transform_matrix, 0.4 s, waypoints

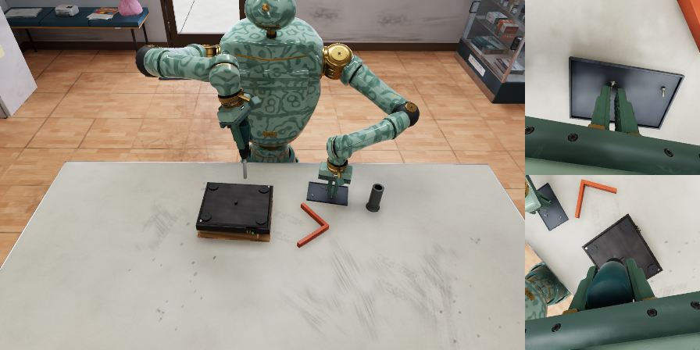R 539 -69 334, 10 23 -97, 91 -41 0, 37. L 430 233 23, -1 1 -100, -22 -97 0, 8. Base. Camera 1397 13 991, -73 -3 -68, -3 100 0
right matrix: 0.393 0.914 0.100 0.539 0.886 -0.405 0.226 -0.069 0.248 0.000 -0.969 0.334; gripper: 0.037
left matrix: 0.975 -0.222 -0.006 0.430 -0.222 -0.975 0.005 0.233 -0.007 -0.004 -1.000 0.023; gripper: 0.008
base: 0.000 0.000 0.000

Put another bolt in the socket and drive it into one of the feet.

right matrix: 0.393 0.914 0.101 0.539 0.886 -0.405 0.226 -0.069 0.248 0.000 -0.969 0.335; gripper: 0.027
left matrix: 0.976 -0.218 0.001 0.430 -0.218 -0.976 0.005 0.233 0.000 -0.005 -1.000 0.014; gripper: 0.009
